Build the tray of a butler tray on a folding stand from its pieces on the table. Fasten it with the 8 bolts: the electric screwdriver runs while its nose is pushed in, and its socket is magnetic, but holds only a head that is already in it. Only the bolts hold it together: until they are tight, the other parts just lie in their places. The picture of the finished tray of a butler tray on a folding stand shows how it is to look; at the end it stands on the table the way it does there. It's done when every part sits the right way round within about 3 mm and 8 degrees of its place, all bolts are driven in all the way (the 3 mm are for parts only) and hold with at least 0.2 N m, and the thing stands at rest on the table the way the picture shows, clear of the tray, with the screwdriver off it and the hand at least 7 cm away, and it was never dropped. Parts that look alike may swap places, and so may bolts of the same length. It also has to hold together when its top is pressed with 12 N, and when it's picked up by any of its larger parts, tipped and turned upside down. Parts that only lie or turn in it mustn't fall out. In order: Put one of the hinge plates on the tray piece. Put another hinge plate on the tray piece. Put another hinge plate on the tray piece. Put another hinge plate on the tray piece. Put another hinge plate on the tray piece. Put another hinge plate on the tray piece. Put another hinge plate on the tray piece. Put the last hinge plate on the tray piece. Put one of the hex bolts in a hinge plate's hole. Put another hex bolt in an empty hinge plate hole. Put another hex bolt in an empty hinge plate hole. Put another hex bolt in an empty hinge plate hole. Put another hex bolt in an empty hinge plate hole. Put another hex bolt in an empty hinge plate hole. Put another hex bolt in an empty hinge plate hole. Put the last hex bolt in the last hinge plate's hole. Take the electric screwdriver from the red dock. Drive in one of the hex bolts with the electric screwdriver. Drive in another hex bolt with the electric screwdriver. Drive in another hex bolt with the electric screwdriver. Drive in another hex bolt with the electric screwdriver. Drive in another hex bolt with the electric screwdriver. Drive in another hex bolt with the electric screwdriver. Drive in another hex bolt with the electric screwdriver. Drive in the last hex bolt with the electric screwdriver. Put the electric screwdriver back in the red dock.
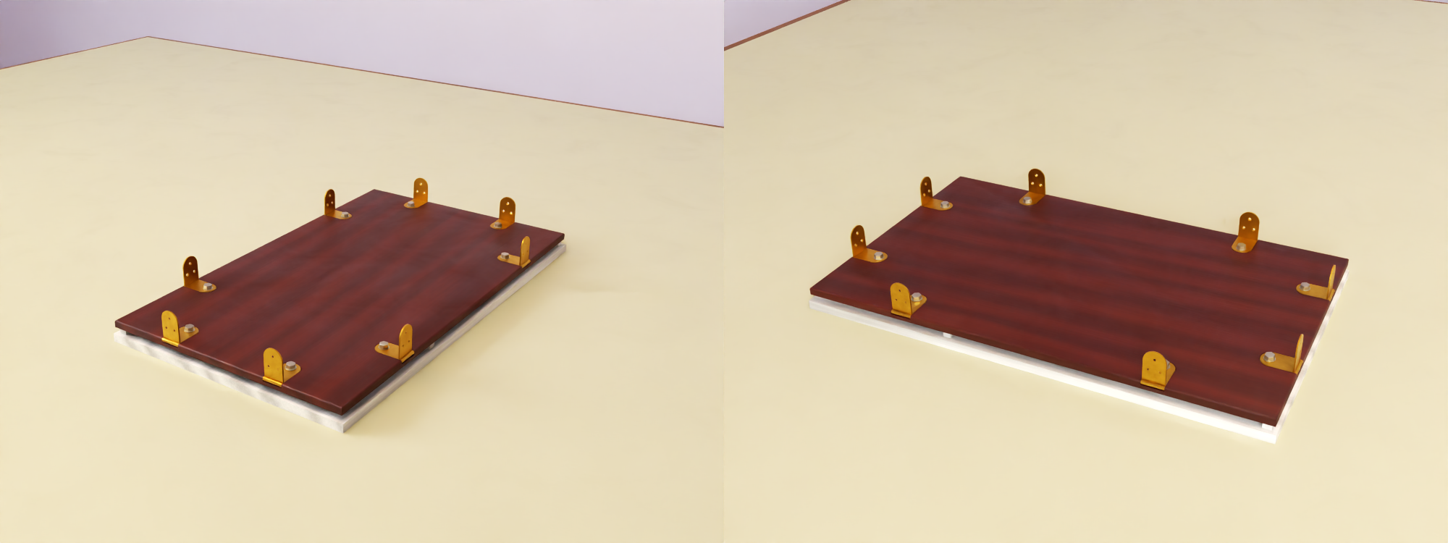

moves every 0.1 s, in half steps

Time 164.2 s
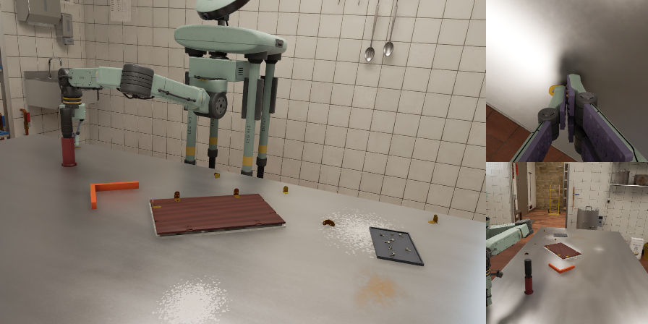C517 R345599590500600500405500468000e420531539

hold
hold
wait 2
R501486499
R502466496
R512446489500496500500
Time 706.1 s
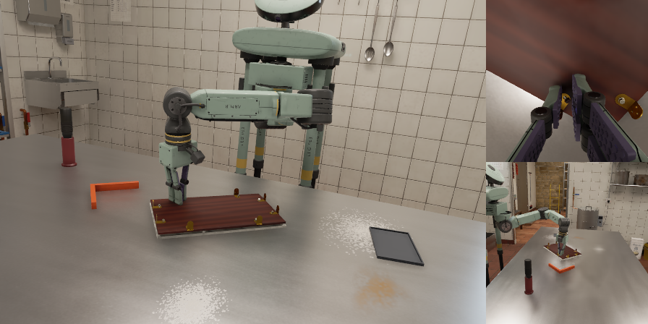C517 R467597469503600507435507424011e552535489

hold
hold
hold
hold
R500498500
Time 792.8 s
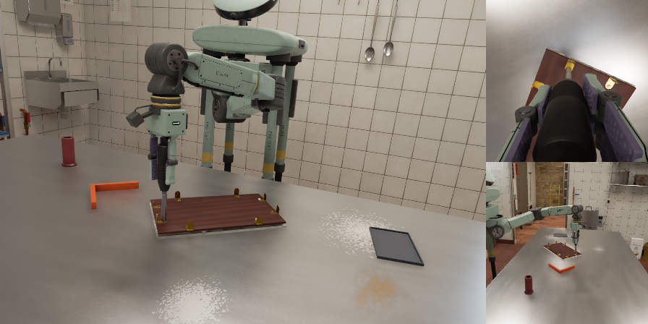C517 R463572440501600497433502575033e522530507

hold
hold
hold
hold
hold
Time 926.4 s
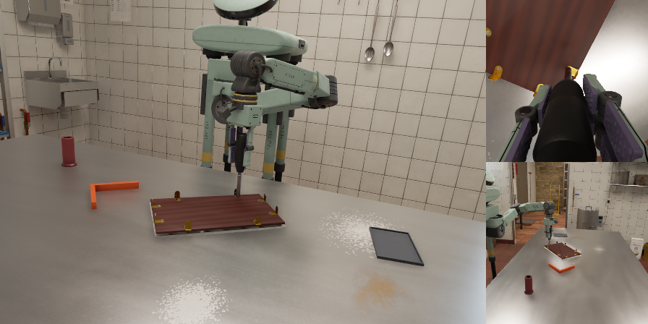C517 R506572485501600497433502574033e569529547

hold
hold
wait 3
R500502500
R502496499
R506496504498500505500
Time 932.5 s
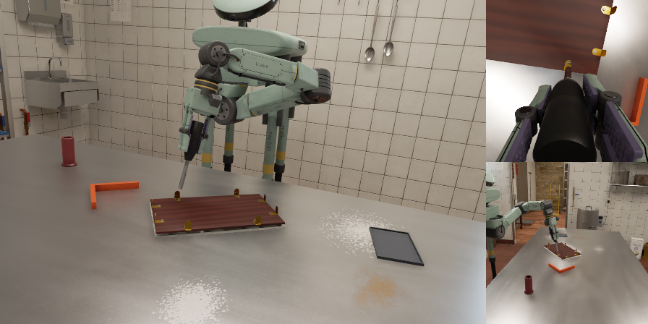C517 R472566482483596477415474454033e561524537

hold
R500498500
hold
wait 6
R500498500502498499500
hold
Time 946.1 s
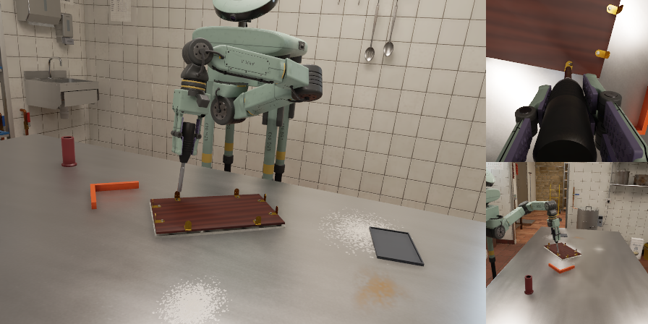C517 R468567478496599485414489451033e550522527

R469504474516498473500
R469504479514498472500
R469506479514498472500
R469504479514500472500
R467504480514500472500
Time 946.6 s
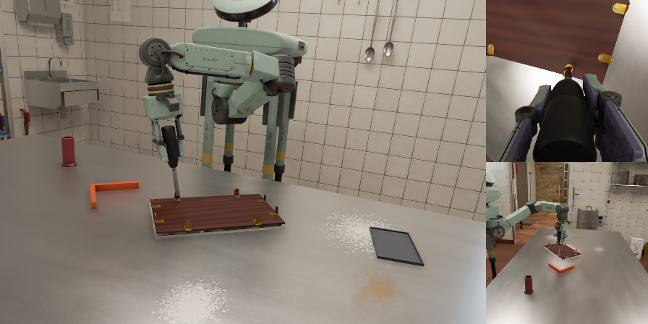C517 R459568472521598500415518450033e526517515

R470506483513498475500
R478506486509498481500
R487506490504500489500e459496492
R494506496502500495500
R498506501
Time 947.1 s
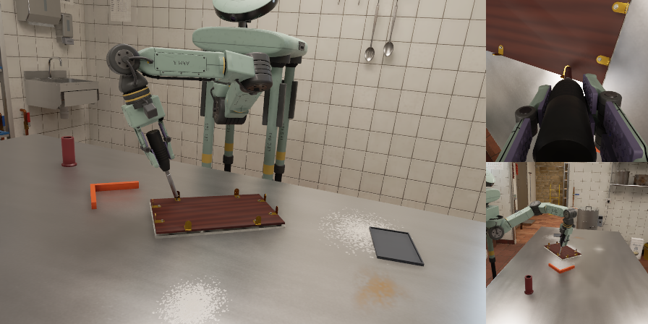C517 R454570469536593508420535451033e511517510

R501506502
R503504503
hold
R501500502
hold
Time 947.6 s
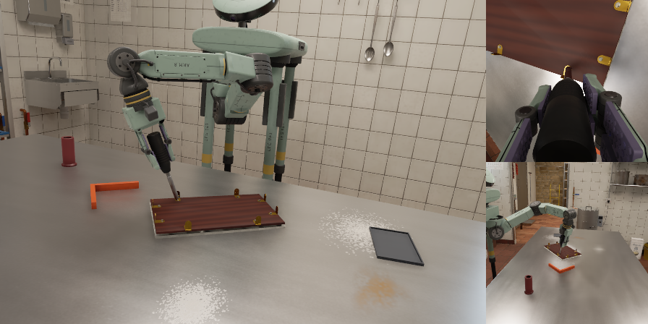C517 R455572469536593508420535451033e512517510

hold
hold
R497500499
hold
R497502499500502500500
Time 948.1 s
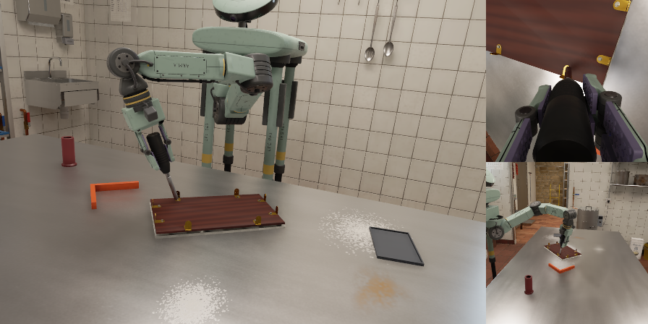C517 R455572469536593508420535451033e511517509

R497500499
R495502498504506498500
R490504498508516494500
R488506499511524491500
R488508499514528492500
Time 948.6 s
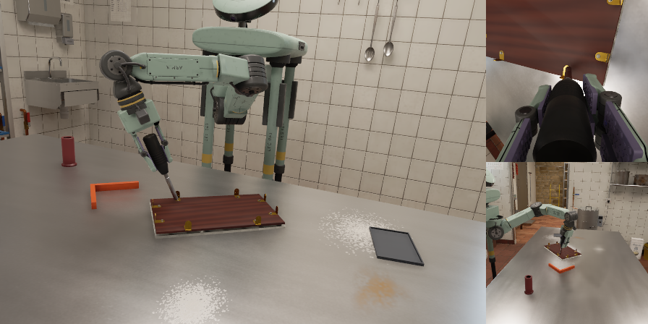C517 R453573469541591509417541463033e506519508

R490508498515528493500
R493506499515530495500
R493506499516532497500e484498498
R495506498519534498500e485492500
R495506498520534500500e486492502
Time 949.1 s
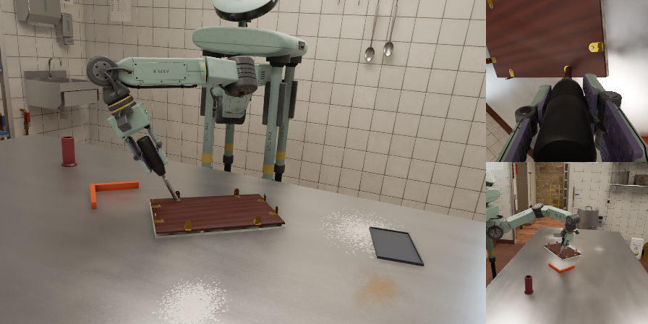C517 R451574469549587510413549494033e500520506

R497504499518532501500
R497504499519532503500e493496503
R495504498519532503500
R495504498519532503500e492494501
R496502500519534504500
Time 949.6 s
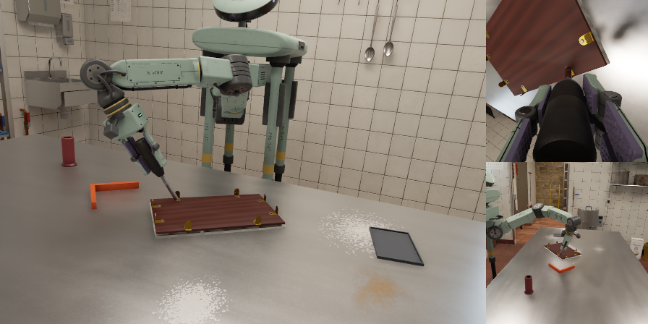C517 R450575468552585510417548528033e496519507

R497502499519534504500e495494502
R497502499519532504500
R497502499521532502500e495496502
R497502499521532504500
R499502498519530504500e496494502
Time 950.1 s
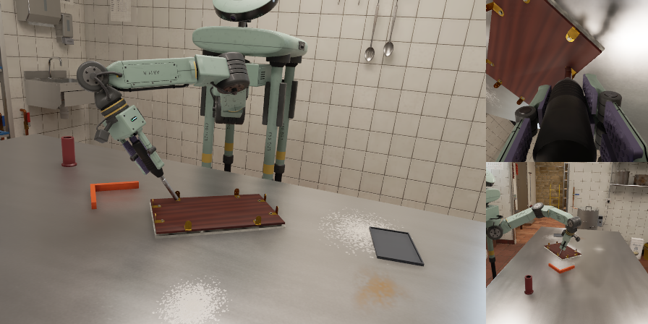C517 R449575468554584510430538560033e494518507

R499500498518528505500
R500500500515524504500
R503498501509516505500
R505494502503508507500
R508492503500504509500
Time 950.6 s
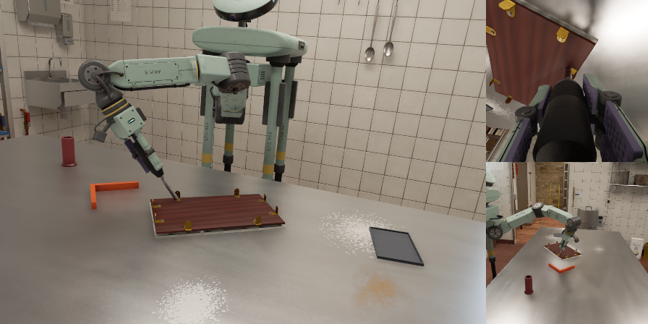C517 R449575468552585510441528576033e496518507

R511490504499502512500
R513488505497500517500
R519486503496498521500e559494509
R522486501498498525500
R526488495503498527500
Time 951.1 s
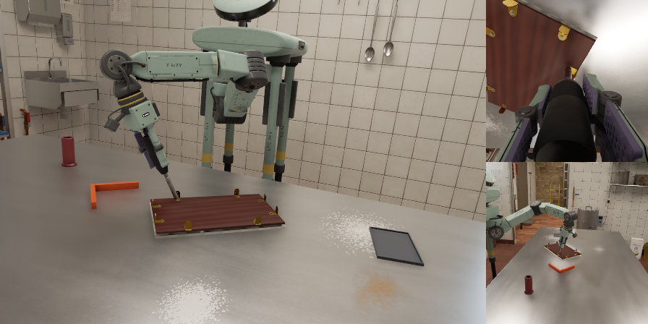C517 R454572469538592507438520576033e509515510

R531490486509496531500
R533494481516496530500
R531496482515496528500
R524498485512496521500
R516498491507498515500
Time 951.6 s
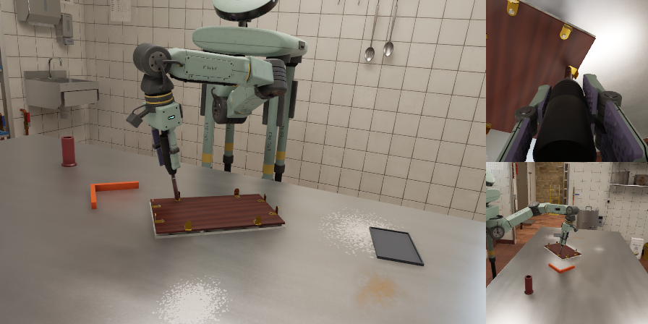C517 R461571465513597519433495574033e522520511

R507500497
R502500499
R500502500500500500500
hold
R502502504496500502500
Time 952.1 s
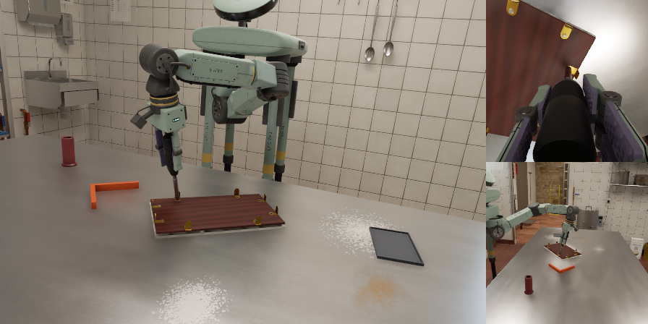C517 R463571465510597521433491574033e524522511

R505500511489500505500
R508500518484500507500
R508498523480500509500
R508498523478500510500
R510498522480500509500e556514528
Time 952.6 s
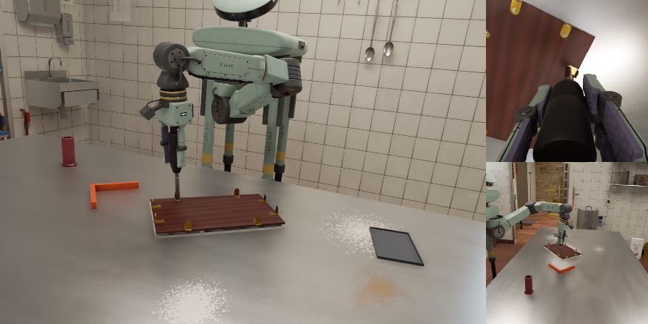C517 R464570469505600505433499575033e535518518

R507500516484500509500e547528516
R504500509492500506500
hold
hold
hold
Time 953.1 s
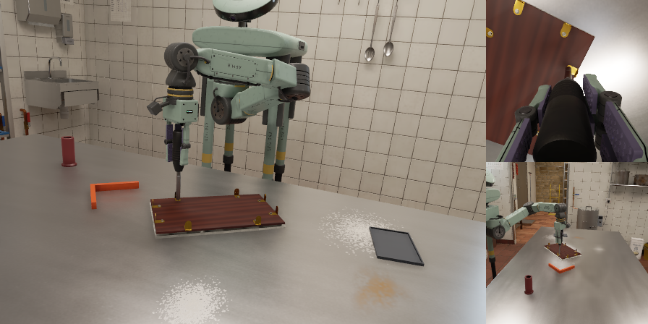C517 R465570472501600498434502575033e541522520

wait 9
R500502500
R500504500
R500506500
hold
R500508500
R500510500
R500510500
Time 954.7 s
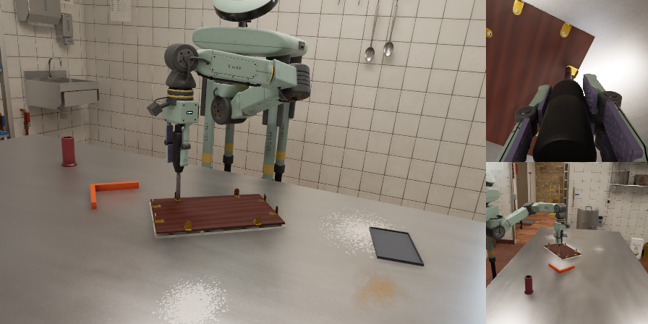C517 R465571472501600498434502575033e541522520

R502510499
R502512499
hold
R502512499
hold
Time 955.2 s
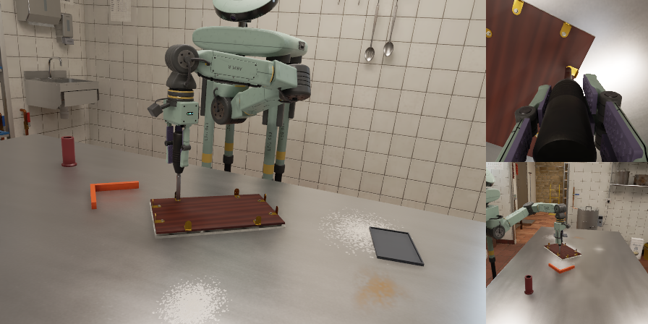C517 R466571472501600498434502575033e541522520

R502514499
hold
hold
hold
hold
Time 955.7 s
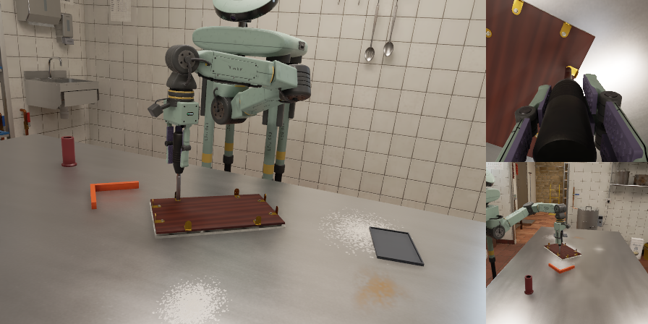C517 R466572472500600498434502575033e541522520

hold
hold
hold
hold
hold
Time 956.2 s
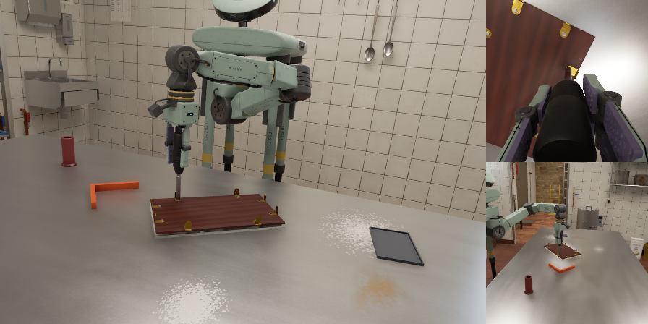C517 R466572472500600498434502575033e542523520

hold
hold
hold
hold
hold
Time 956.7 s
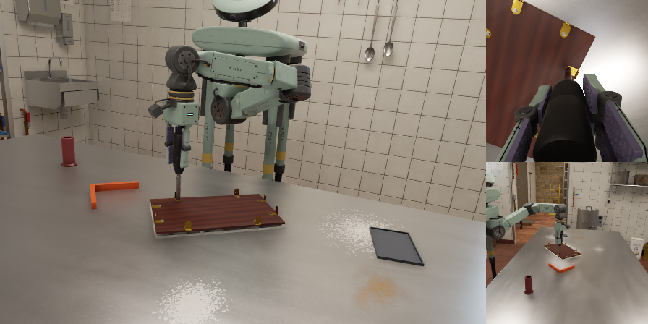C517 R466572472500600498434502575033e542523520

hold
hold
hold
hold
hold
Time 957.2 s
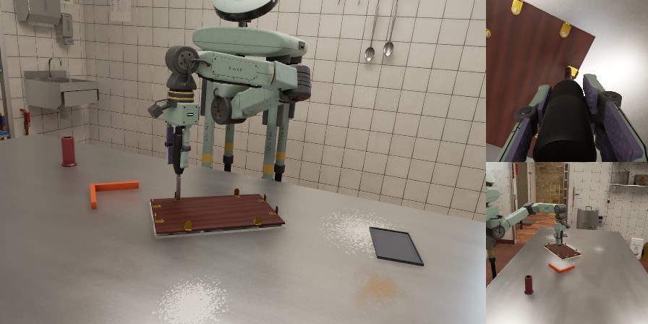C517 R466572472500600498434502575033e542523520

hold
hold
hold
hold
hold
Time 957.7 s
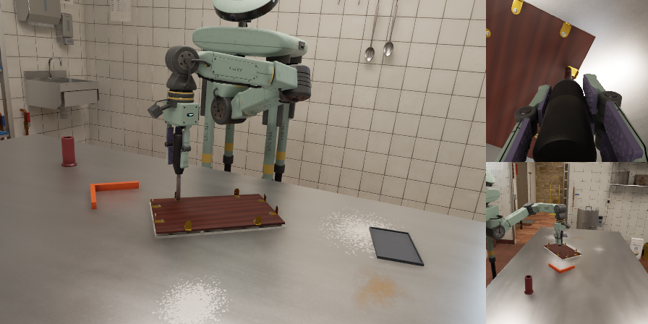C517 R466572472500600498433502574033e542523520

hold
hold
hold
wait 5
R502504499
R502498499
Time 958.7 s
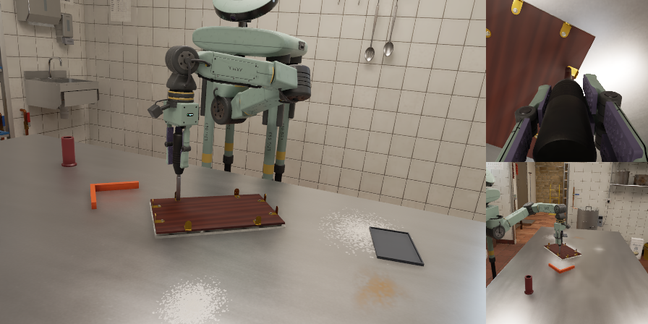C517 R466572472500600498433502575033e542523520

R503496503496500502500
R506500508492500506500
R511502515484500509500
R515504519478500514500
R516504521476500515500
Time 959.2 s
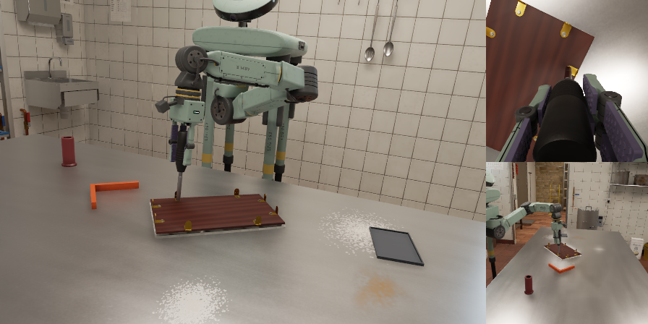C517 R468571475494599487433505574033e550523526

R518502520476498515500
R516504521476498515500
R517506523474500516500
R518508525476500515500
R518508525478500514500
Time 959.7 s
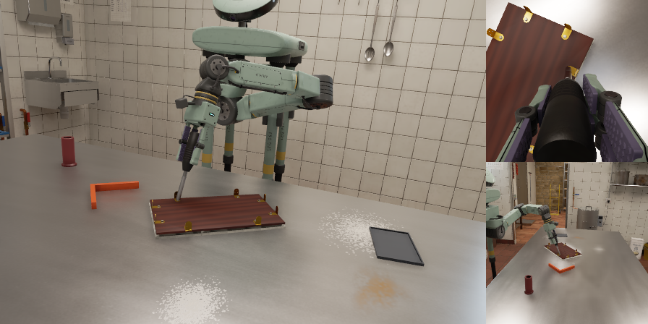C517 R472573481480592465432512572033e565530540

R513504518483500512500
R505496511490500507500
R501494506495500504500
hold
hold
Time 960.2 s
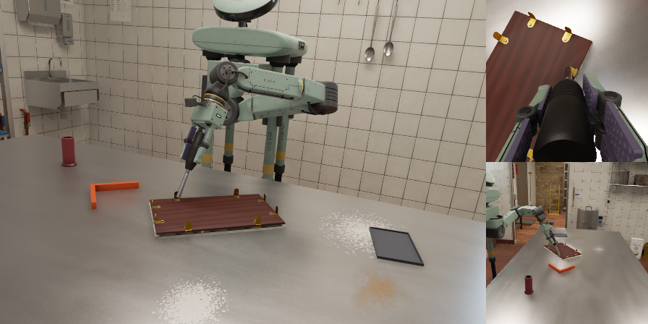C517 R473573484474587457431514571033e571534547

hold
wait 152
R500496500
R499480503502498499500
R494460507504494500500
R469450518509490500500
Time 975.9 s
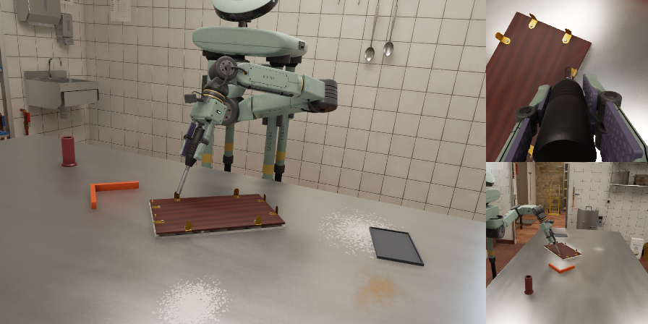C517 R473569484475587458429513570033e569532547

R439454530513488499500
R416462537513488499500e433450433
R409468541513486499500e425474420
R407476546513486499500e415492413
R404478549513486499500e404496413
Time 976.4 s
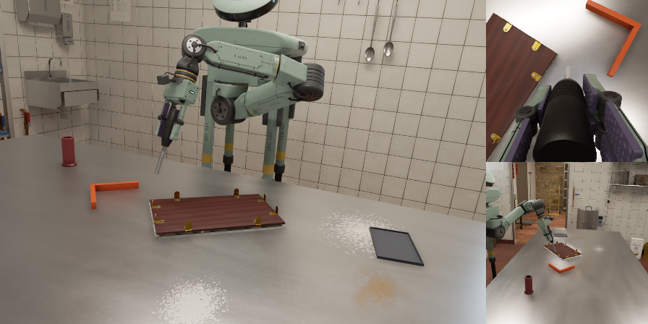C517 R452560494481592466421506562033e551522529

R407478548513486499500e401490426
R408476550513486499500e395486437
R407476548513486499500e390486446
R408476545511486500500
R408476543513486499500e390476470
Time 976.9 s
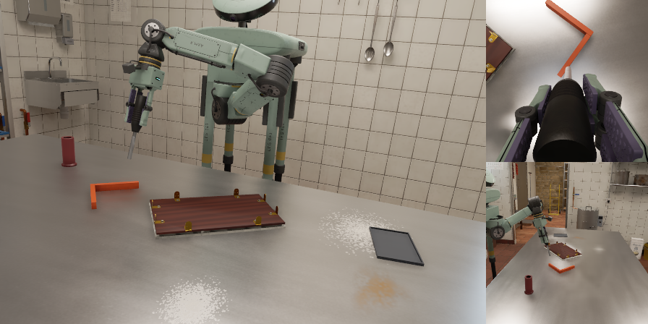C517 R428554507486596475414501551033e523517513

R408474543512484497500e384490471
R408476545512484497500
R406476549510486498500
R406476549510486498500e386486500
R406480549510484498500e381508498
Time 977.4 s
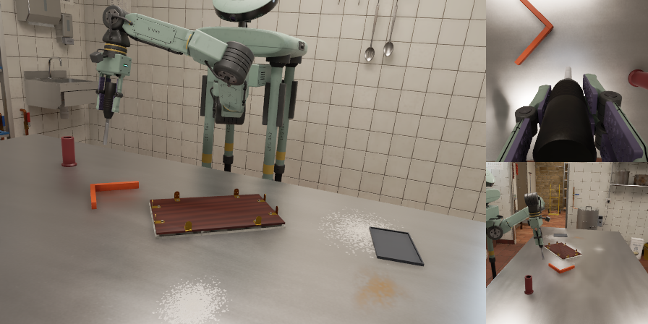C517 R403548519493598484408499538033e493512510

R403488548510484498500
R404488549510486498500
R405488551509486496500
R402492550509484496500
R406496544509484496500
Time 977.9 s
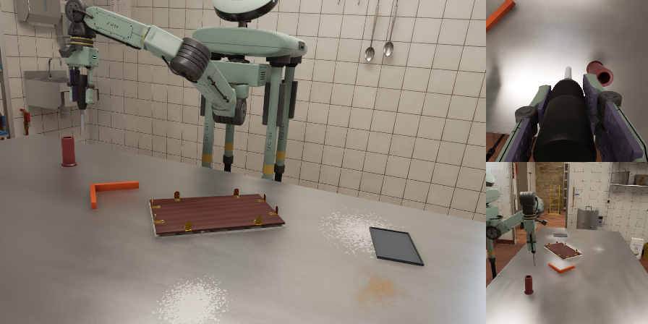C517 R377545532499600493403501524033e462511517

R413496541508486499500
R433498532506490499500
R451498524504492500500
R475500509
hold
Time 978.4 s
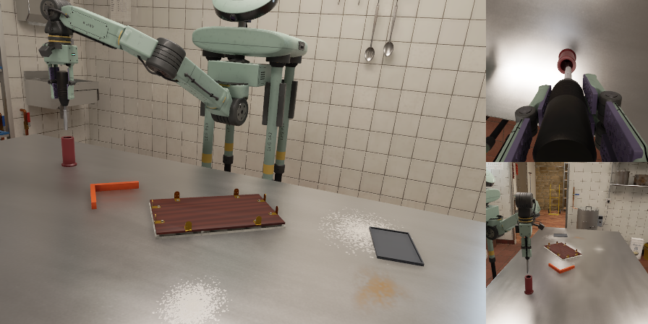C517 R361545540502600499401502516033e445512527

R501498497500500500500
R502498499
hold
hold
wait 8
R500500500
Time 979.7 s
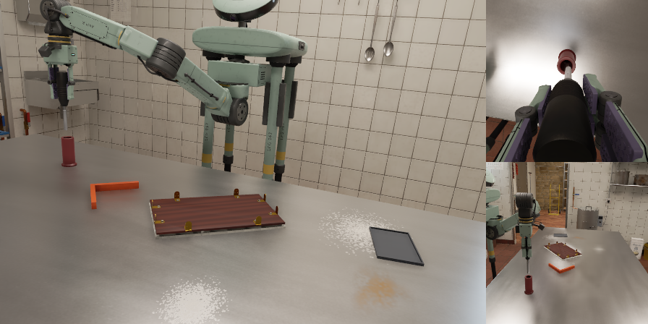C517 R361545540502600499401502516033e445512527

R500510500
R502524499
R504536498e507522482
R504540498
R504544498
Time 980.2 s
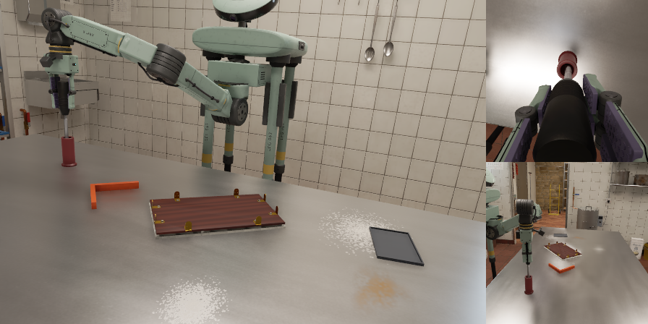C517 R362554539502600499401502516033e446516523

R504548500
R504552500
R503554501
R503550501
R501546502
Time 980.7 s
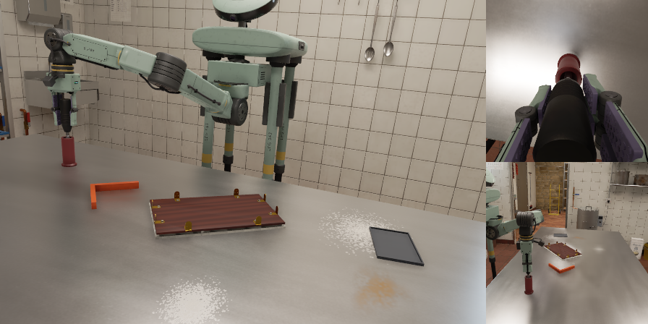C517 R363568540502600499401502516033e448522519

R500536500
R498524501
R500514500
R501512502
R500508500
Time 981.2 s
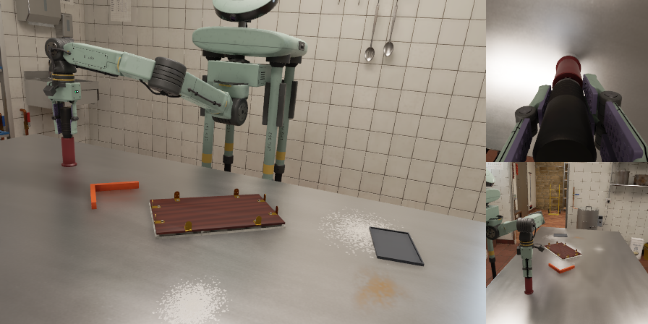C517 R362574540501600498401502516033e448525518

hold
hold
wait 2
R503502501500500500516
hold
hold
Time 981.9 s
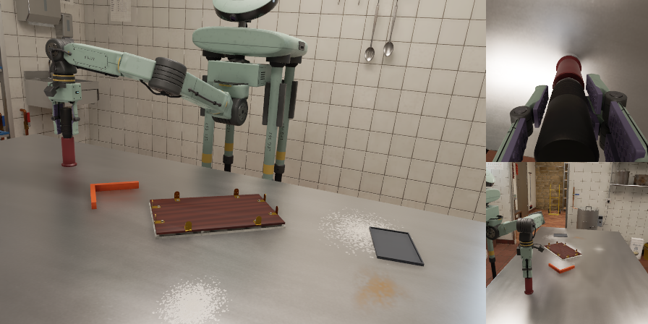C517 R363574540501600498401502516045e448525517

hold
R500500500500500500506
R500486500
R502466499
R501442497
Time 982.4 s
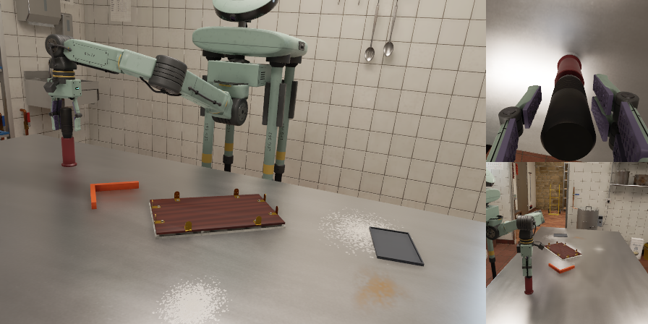C517 R363569539501600499401502516056e448523518

R501424497
R500418500
R498416501
R498432501
R500446500
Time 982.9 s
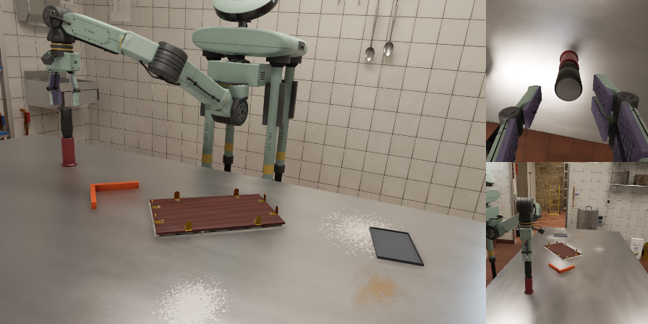C517 R363549539501600499401502516056e447515524

R500468500
R500488500
hold
hold
hold
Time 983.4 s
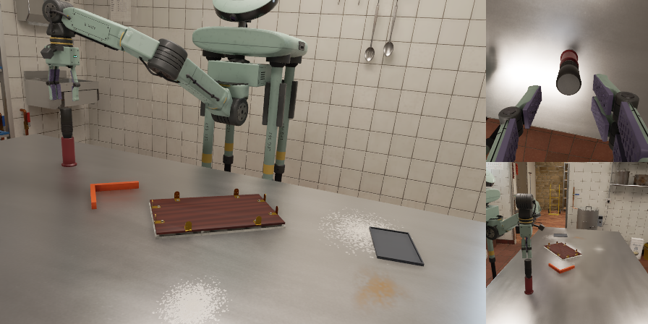C517 R363546539501600498401502516056e447513525

hold
hold
hold
hold
hold
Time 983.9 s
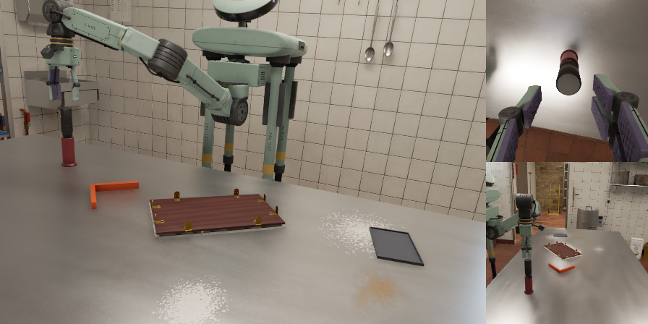C517 R363547539501600498401502516056e447513525

done
